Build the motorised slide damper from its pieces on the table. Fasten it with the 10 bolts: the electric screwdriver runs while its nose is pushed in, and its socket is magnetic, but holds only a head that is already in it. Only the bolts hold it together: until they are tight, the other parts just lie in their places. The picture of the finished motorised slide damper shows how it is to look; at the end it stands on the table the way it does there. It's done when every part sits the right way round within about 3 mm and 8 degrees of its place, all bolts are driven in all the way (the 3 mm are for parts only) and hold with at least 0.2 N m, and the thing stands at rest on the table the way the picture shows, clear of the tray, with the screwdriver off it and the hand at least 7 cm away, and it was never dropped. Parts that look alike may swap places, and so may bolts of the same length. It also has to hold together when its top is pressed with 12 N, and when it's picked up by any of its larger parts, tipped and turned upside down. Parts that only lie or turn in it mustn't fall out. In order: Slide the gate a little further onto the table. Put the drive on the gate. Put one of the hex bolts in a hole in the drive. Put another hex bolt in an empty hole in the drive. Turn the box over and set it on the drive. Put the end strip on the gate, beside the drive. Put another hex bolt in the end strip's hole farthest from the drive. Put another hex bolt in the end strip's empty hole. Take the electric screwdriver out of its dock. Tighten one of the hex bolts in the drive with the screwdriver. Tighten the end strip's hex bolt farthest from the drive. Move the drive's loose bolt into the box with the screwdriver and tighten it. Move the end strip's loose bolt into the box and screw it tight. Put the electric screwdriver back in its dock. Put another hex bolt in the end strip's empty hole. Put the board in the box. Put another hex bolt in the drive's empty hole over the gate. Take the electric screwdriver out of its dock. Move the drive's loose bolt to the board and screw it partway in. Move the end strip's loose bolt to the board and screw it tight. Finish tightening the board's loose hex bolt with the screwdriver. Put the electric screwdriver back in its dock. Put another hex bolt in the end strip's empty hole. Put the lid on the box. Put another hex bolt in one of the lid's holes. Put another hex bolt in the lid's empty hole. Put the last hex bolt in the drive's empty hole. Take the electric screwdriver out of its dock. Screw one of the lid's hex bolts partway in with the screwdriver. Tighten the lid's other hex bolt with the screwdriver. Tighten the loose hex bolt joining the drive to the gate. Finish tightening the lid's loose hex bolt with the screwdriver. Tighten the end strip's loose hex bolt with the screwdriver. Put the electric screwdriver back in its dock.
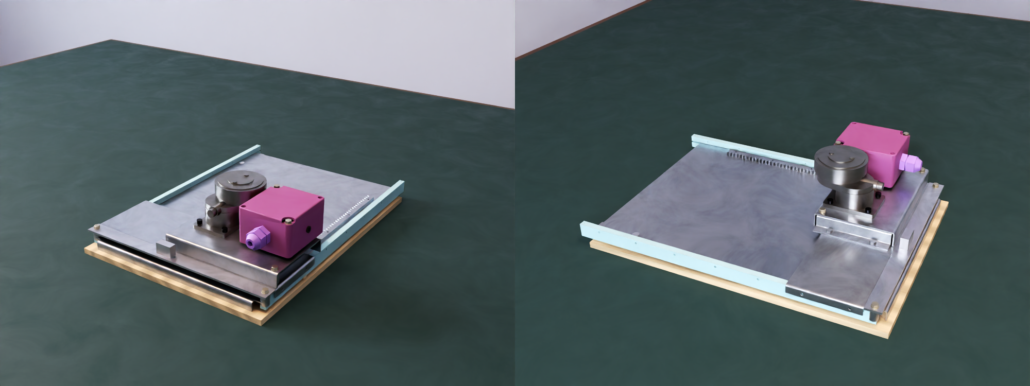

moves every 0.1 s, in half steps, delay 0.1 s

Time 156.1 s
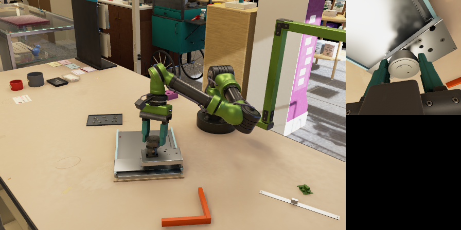C525 R486641494494597478593497462052e560616493

hold
R500512500
hold
hold
hold
hold
hold
hold
hold
hold
R500512500499502496500
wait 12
R500512500501502496500
hold
hold
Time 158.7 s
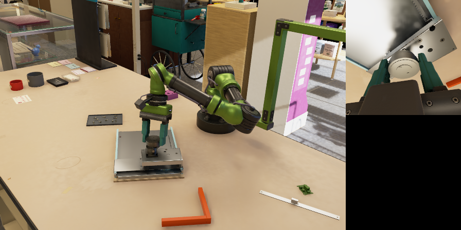C525 R486641494494597478592497462052e560616493

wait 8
R500514500
R500518500499500498500
R500518500500500500500
R498516501
R496514501
R494512502
hold
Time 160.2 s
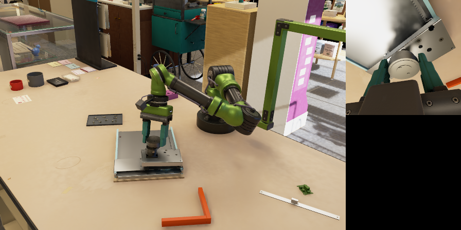C525 R486642494493597477593498462052e560618493

hold
R500504500
hold
R502502499
hold
hold
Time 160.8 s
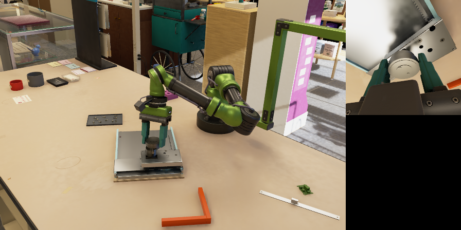C525 R486643494494597477592497462052e559618493

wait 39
R500500500
R500496500502498493500
R503492501502498489500
hold
R500494500
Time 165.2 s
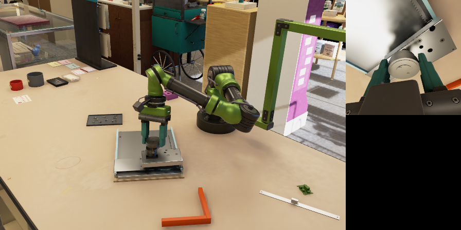C525 R486643494498598479592494463052e558614492

hold
hold
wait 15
R500496500499498498500
R500498500
R500500500499500496500
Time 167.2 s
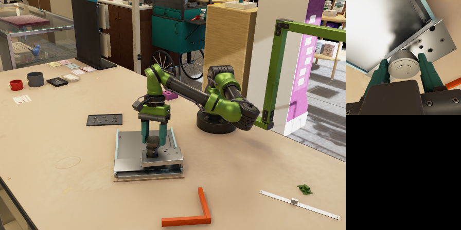C525 R486642494499598479593493463052e558613492

hold
hold
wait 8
R500500500
R500504500
R500504500
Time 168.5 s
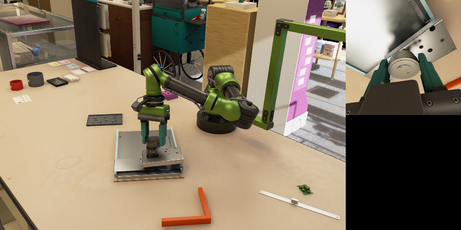C525 R486643494501598479593491463052e558612492

hold
R498500501
hold
hold
hold
R500502500
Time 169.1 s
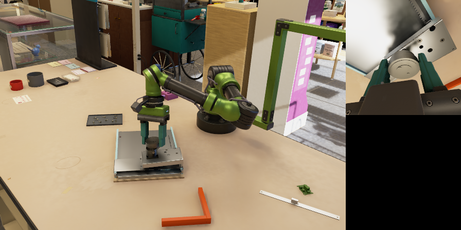C525 R486643494501598478593491463052e557612492

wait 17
R501500502
R501498502
R502496499
R501496497501502502500
hold
hold
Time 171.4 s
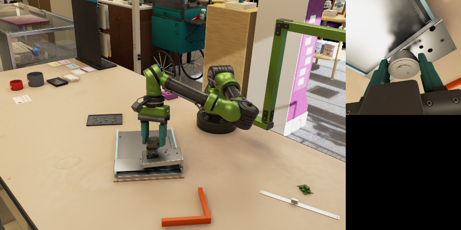C525 R486643494500598479592492463052e558613492

hold
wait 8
R501500502
R501502502
R500500500
R497500499
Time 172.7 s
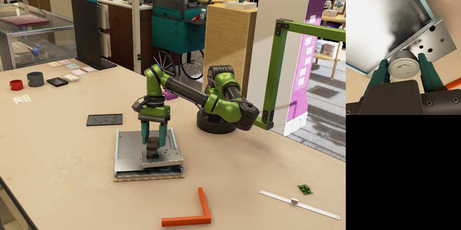C525 R486643494500598479592492462052e558613492

hold
R498500501
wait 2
R500498500
R502498499
hold
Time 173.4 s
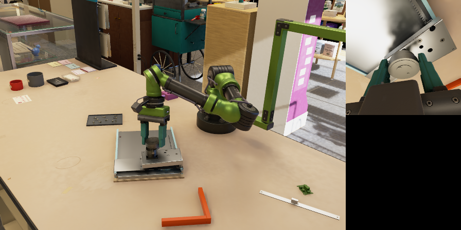C525 R486643494500598479592492462052e558614492

hold
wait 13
R502500499501500504500
R504500499501498510500
R504498499501498508500
R502498499
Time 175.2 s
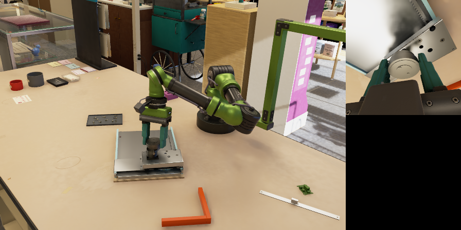C525 R487644494495598480593497463052e559617493

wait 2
R500500500
R500502500
hold
R500504500
R500506500
R500498500
hold
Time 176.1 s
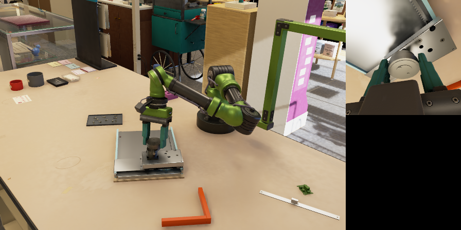C525 R487644494495598479593497463052e560617493

hold
hold
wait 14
R500500500499500503500
hold
hold
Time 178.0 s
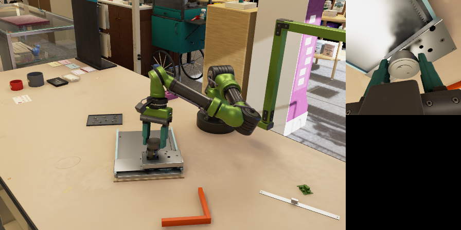C525 R487644494494598479593498463052e560618493

hold
R500500500
hold
R500500500
R500502500
hold
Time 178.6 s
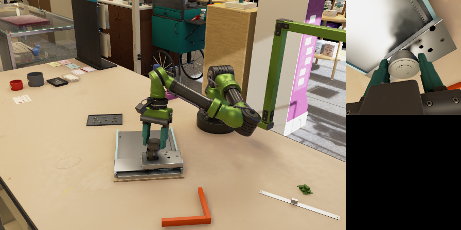C525 R487645494494598479593498463052e560619493

R500500500
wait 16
R500502500500500500514
R500502500500500500511
hold
hold
hold
hold
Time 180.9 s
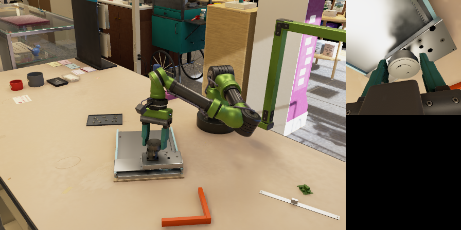C525 R487645494494598479593498463063e560619493

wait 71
R500498500
R501488502
R502474506
R499458515497498499500
R489452529494496500487
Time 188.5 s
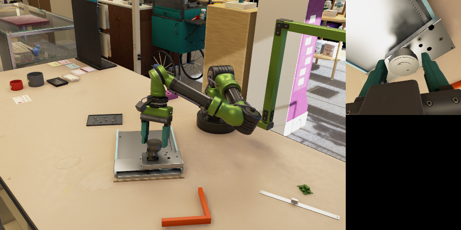C525 R487642495494598479593498463063e560616493

R472468552485490501500
R457486570479486501500
R449496577477486500500
R447500580475486502500e395418520
R450500581475486502500
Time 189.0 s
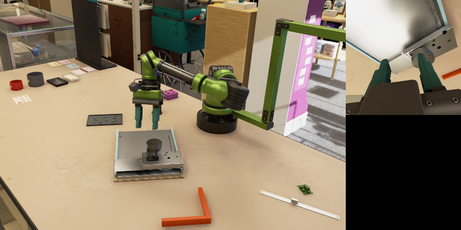C525 R478635510498593464596492473050e546594493

R452500582478486503500
R452502580476486504500
R452504580476486504500e385440583
R452504580477488506500
R452506580477488506500
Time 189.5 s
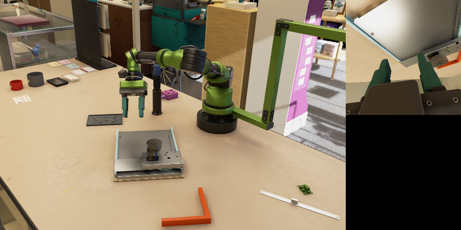C525 R464636532502582443599489489050e514573509

R452508580477488506500
R452510580475490507500
R454514582475490509500e425504619
R456518581475492509500
R458524574477492508500
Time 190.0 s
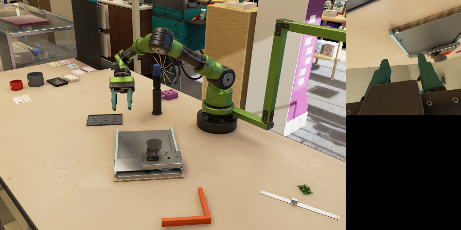C525 R450638554506566425600494503050e488567541

R463530564481494507500
R476534540487496505500
R490532518492498503500
R498518505
R500506500
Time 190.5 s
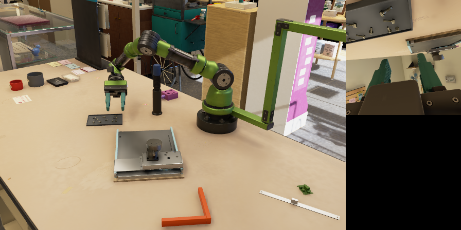C525 R442646568508553415600500509050e478575563

hold
hold
hold
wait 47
R494494500
R487486498500498500500
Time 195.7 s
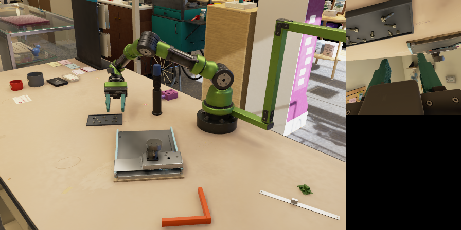C525 R442647568508553416600500509050e477575563

R467482497500494500500
R441486495500490500500
R423494493500488500500e483538538
R414502490500488500500e482554551
R432512492500492500500
